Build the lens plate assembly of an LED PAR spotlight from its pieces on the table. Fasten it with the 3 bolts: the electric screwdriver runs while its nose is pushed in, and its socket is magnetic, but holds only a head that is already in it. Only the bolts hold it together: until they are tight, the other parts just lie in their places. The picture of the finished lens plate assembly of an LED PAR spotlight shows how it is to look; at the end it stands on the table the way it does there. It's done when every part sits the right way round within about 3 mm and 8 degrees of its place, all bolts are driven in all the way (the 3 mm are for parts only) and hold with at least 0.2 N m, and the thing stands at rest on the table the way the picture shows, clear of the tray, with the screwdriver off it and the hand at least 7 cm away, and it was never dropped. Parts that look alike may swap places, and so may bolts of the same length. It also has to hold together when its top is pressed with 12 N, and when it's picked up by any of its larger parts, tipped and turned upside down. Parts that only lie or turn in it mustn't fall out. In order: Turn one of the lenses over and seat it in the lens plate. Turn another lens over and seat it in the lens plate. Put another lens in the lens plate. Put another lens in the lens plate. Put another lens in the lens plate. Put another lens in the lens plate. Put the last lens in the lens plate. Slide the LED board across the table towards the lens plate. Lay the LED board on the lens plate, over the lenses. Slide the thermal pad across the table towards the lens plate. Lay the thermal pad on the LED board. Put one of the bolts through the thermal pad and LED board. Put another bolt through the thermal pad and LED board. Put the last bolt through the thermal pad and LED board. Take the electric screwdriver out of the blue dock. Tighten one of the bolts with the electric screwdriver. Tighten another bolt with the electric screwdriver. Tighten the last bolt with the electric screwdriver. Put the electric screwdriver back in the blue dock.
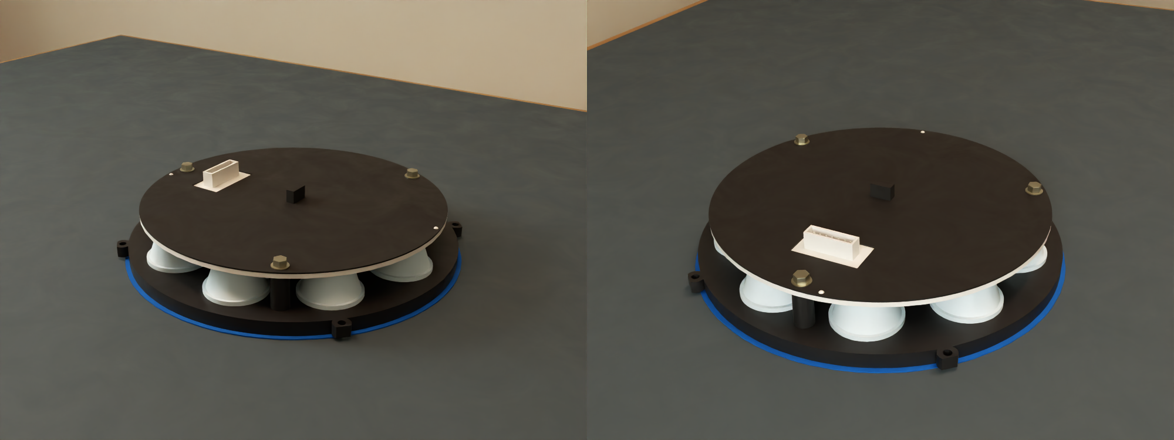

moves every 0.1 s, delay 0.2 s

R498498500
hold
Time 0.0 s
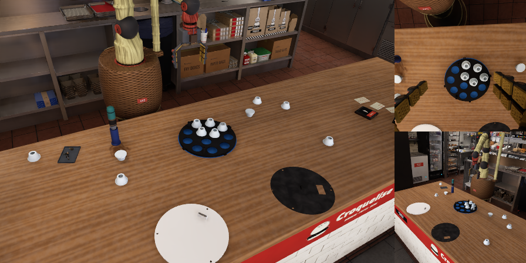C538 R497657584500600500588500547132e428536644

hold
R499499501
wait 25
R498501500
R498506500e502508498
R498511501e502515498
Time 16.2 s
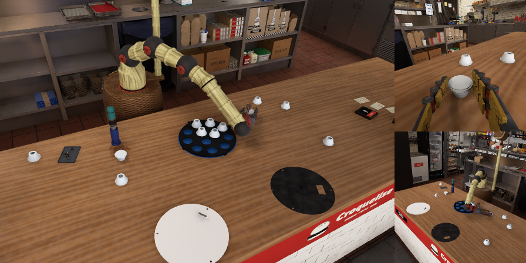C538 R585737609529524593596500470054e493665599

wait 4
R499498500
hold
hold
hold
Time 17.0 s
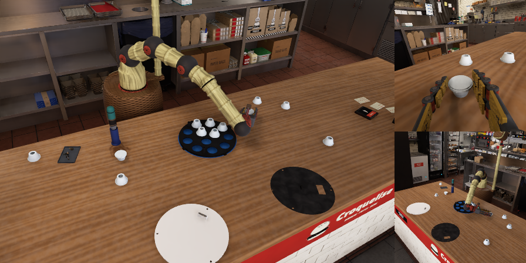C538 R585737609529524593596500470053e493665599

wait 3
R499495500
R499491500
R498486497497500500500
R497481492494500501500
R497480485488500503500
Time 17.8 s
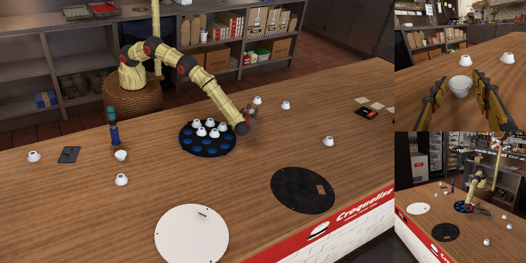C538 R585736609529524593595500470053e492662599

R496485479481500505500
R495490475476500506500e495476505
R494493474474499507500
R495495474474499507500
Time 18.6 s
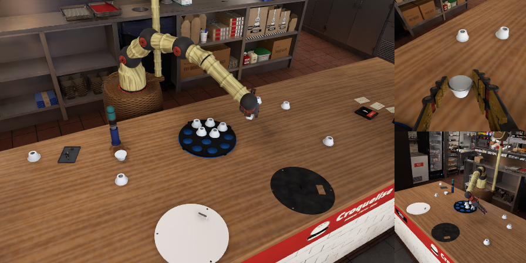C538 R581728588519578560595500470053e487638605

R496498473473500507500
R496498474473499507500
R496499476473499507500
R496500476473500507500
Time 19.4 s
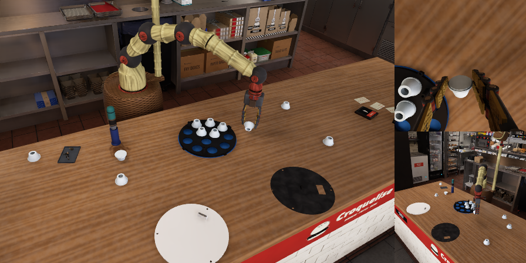C538 R578729567498600495596500471053e490630619

R496508482478499505500
R496508487484499504500
R498509492491500502500
R499508497496500501500
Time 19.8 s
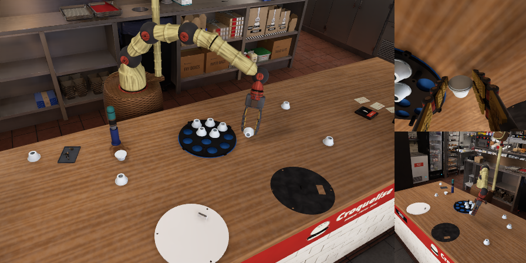C538 R577733558489592463596500471053e494633624

R499506501
R499503504
R499501506
R499500506501500499500
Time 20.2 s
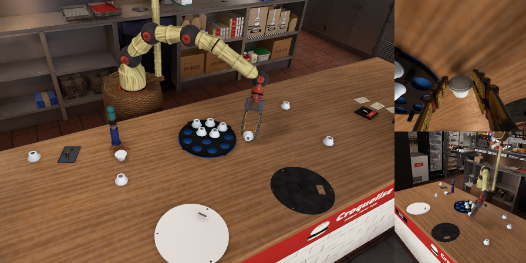C538 R577737557487590458596500471053e495635625

R500501506504500499500
R500502505509500498500
R500502504513500497500
R499503502516500496500
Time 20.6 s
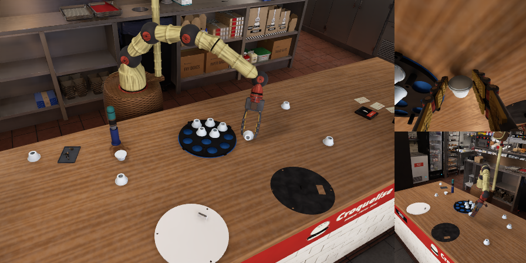C538 R578737559488591461596500471054e495635624

R499503501517500495500
R499504501518500495500
R498505501517500495500
R498505500514500496500
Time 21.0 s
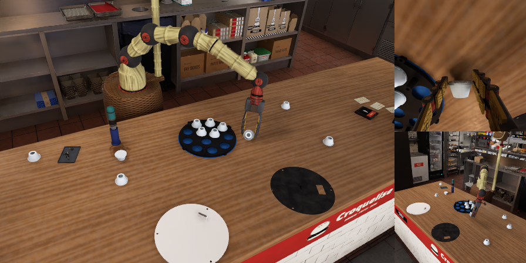C538 R578738560494598482596500471054e493635618

R499506500509500497500
R499507501505500498500
R499506500502500499500
R498503500
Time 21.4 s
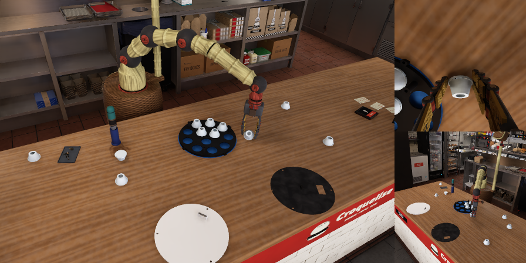C538 R579739561500600499596500471054e492637613

hold
R497499499500500500514
R497499499500500500510
hold
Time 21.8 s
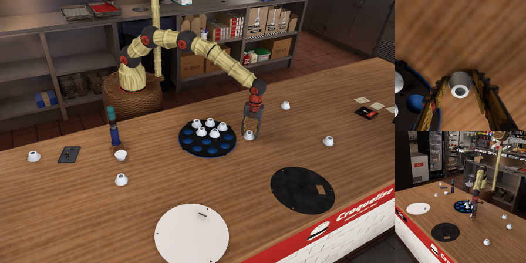C538 R579741561500600500596500471053e492638612

hold
hold
hold
hold
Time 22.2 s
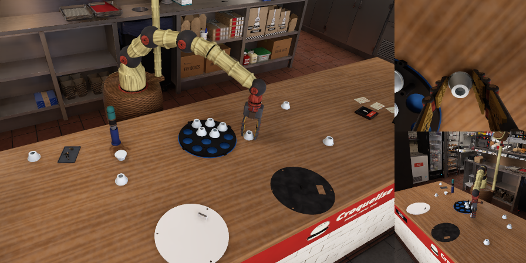C538 R578741561500600500596500471056e492638612

hold
R499496501
R498496500
R498494499
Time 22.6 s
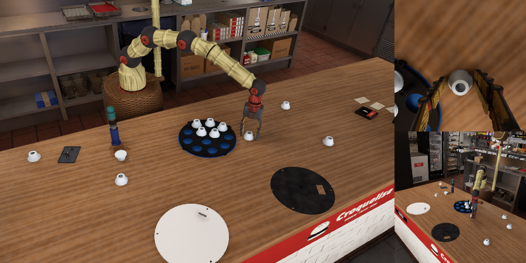C538 R578741561500600500596500471064e492638612

R498493497
R498492497
R498494498
R498495499
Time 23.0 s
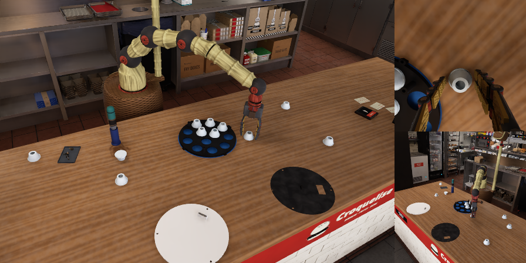C538 R578739560500600500596500471063e491637612

hold
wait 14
R499498501
R499498502
hold
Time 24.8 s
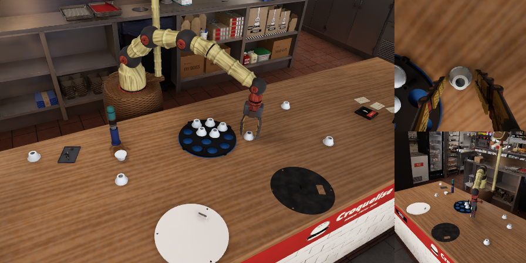C538 R578739559500600500596500471063e491637612

hold
R499499501
R499499501500500500460
R498499501500500500460
R498497501500500500460
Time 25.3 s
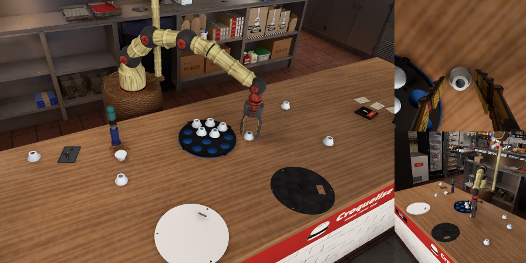C538 R578739560500600500596500471063e492637612

hold
R499498500
R499499500500500500463
hold
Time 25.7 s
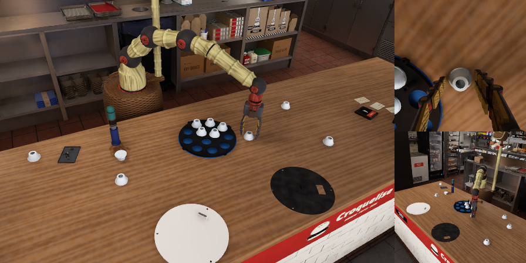C538 R578739560500600500596500471055e492637612

hold
hold
hold
hold
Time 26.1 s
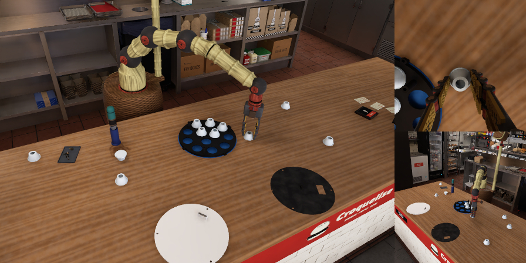C538 R578739560500600500596500471044e492637612

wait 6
R498496501
R497493501
R495489500
R492485498
R485482496500498500500
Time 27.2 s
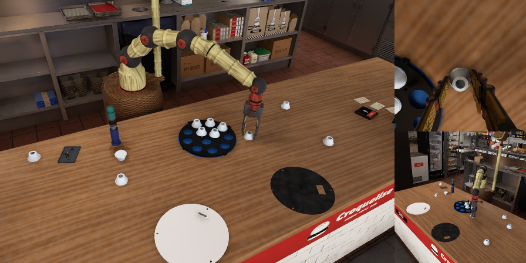C538 R578738560500600500596500471044e491635612

R476480494500497500500
R466481492500496500500
R458483488500495500500
R453486486500494501500
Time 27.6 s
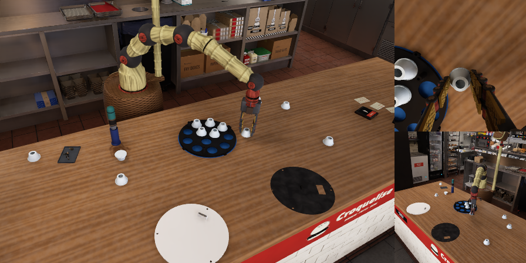C538 R570731558500600500596500474044e484626613

R453488487500494501500
R453490488500494501500
R453492489500494501500
R452494488500494501500
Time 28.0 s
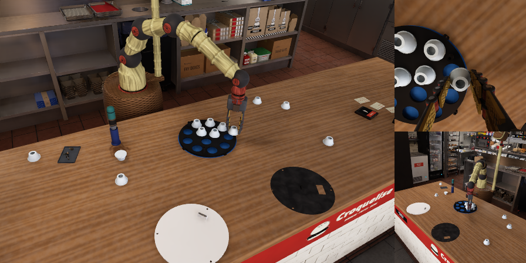C538 R551726553501600500598499482044e471615613

R453496487500494501500
R456498487500494500500
R462501489500495500500
R472504492500496501500
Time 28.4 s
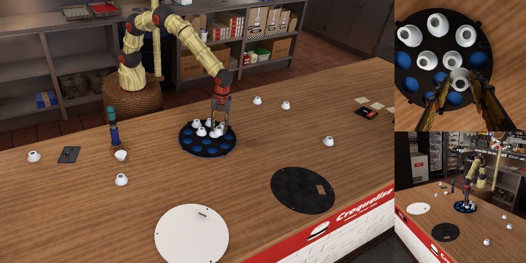C538 R529725548501600500600499492044e460608613

R482508495
R490509497500499501500
R496506499
R499502500
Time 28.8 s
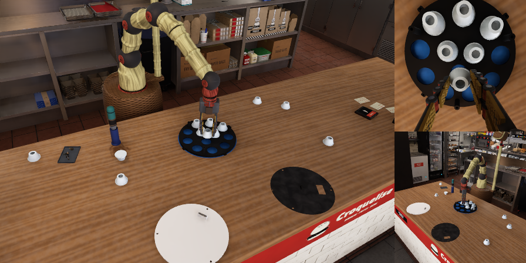C538 R521728546500600500600500496044e457608612

R499500501
hold
hold
hold
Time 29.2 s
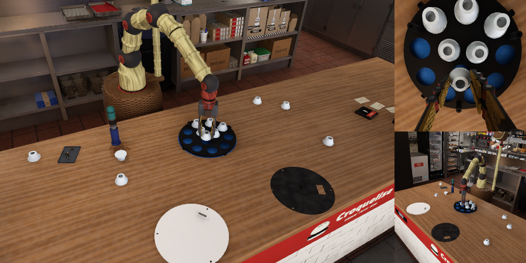C538 R521730546500600500600500496044e457608612

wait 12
R499499501
R500502502502500500500
R500506503504500500500
R500510503505500500500
R499511503505500499500
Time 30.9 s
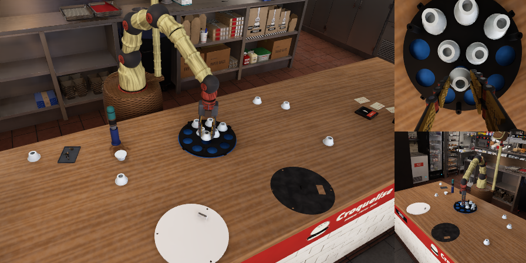C538 R521731546500600503600500496044e458609610

R499508501
R499504500
R500500499499500500500
R500499498
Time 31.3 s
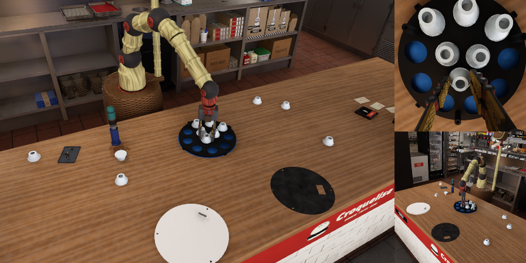C538 R522736547501600507600500496044e459612608

R499499497
R498499497499500500500
R498499498498500500500
R498500499497500500500
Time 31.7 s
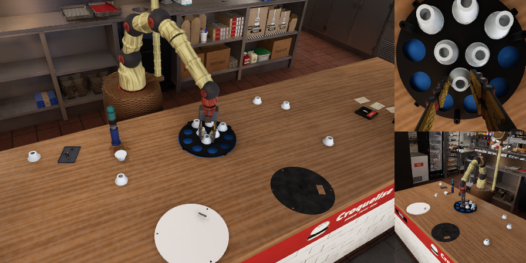C538 R522736546500600506600500496044e459612607

R499500500497500500500
R499500501497500500500
R499500501498500500500
R499500501498500499500
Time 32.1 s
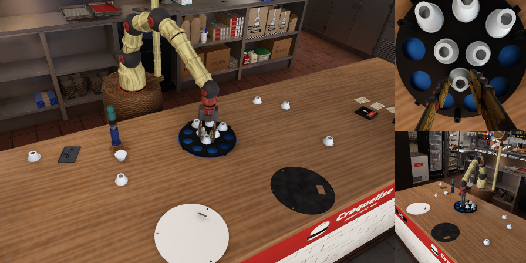C538 R522736546500600502600500496044e459612609

R499500502
hold
R499500502500500500500
hold
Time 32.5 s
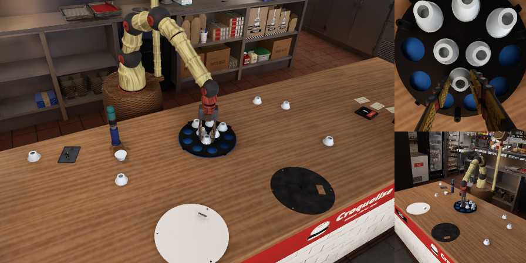C538 R522736546500600500600500496044e459611610

hold
hold
hold
hold
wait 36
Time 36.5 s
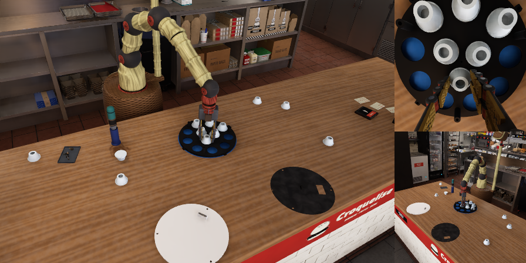C538 R522736546500600500600500496044e459611610

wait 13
R499500502501500500514
R499500502501500500513
hold
hold
hold
hold
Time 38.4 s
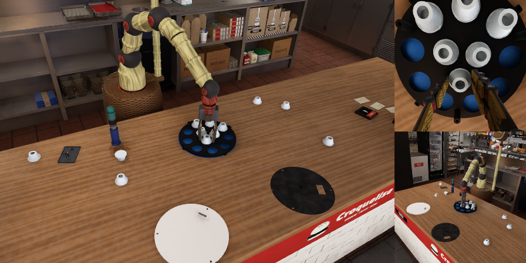C538 R522737546500600501600500496059e459611610

hold
R498496500
R498493500
R497488500
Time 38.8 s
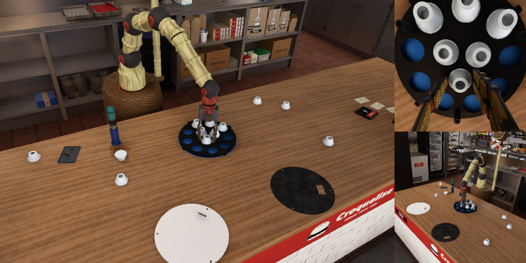C538 R522737546500600501600500496057e459611610

R496484499500499500510
R490481496503496500500
R482481493507492500500
R472485489511488501500
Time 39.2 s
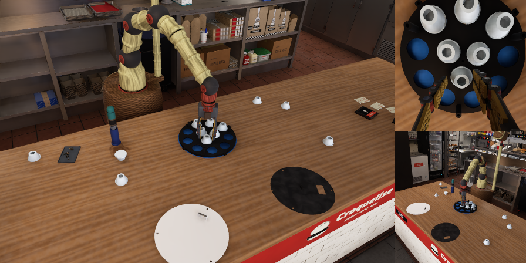C538 R520731546500600502600500499058e457608611

R465489485513484503500
R460493482515481504500
R457495479516480505500
R455496478517480506500
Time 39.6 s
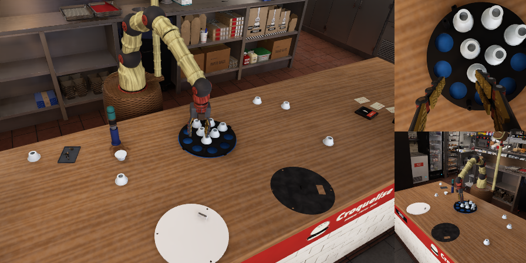C538 R506726540496598520598500521068e453610602

R455496479516480508500
R456496481515480509500
R457497483515480510500
R458498484514480511500
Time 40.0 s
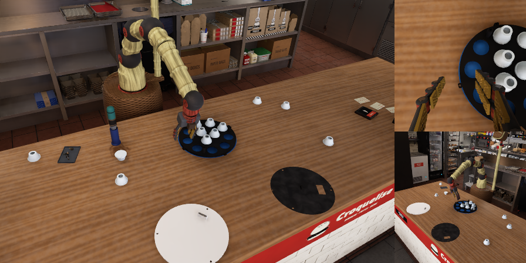C538 R488725532479590539588500548067e453620589

R459499483513479513500
R459500484512479514500
R457500486511479514500
R457500487509479515500
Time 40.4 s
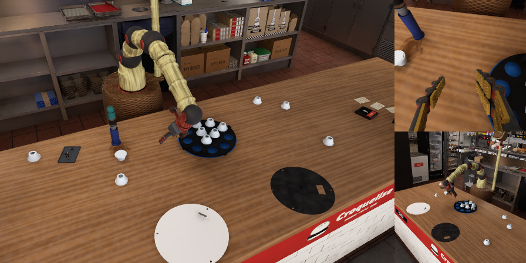C538 R471725525454576546570499572067e455632579

R458500487508479516500
R459501485508479517500
R458501483507479517500
R456502484505478517500
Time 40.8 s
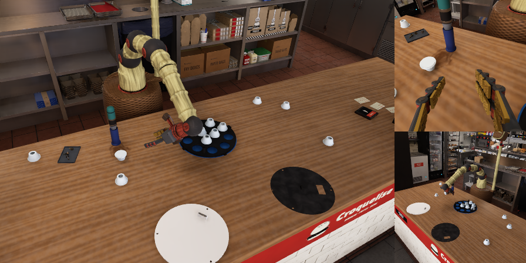C538 R453725520427558538546500589067e457638577

R456502485504478517500
R460503488503480516500
R465504489501482515500
R474503492500486511500
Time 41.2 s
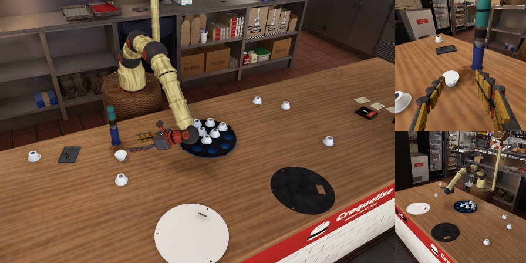C538 R435727514409536518519499598067e456639577

R483501496500491507500
R491500498500495504500
hold
hold
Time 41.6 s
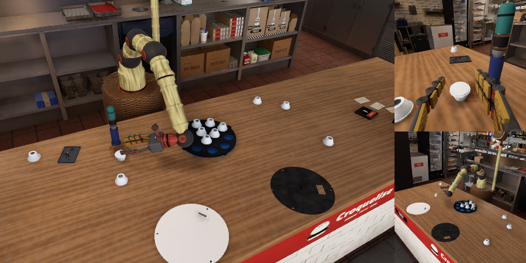C538 R427728512403525505505500600067e456640578

hold
R499499501
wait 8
R498500501
R497502501
R496505501
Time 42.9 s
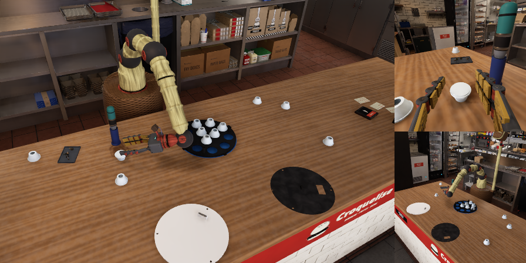C538 R427728512403525504504500600067e456640578

R495509501
R494511502500499500500
R493512501
R494511501
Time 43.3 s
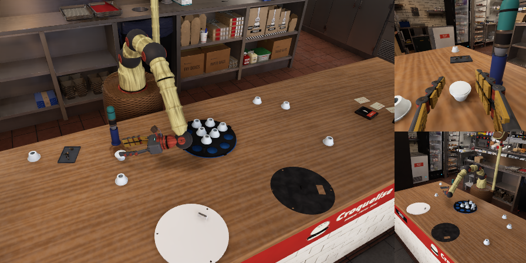C538 R426732513403525504504500600067e456642577

R495509501
R496506500
R497503500
R498501500
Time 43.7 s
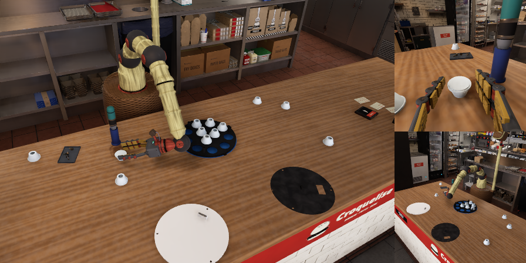C538 R424737513403524503503500600067e455644576

R499500500
R499499500500500500481
hold
hold
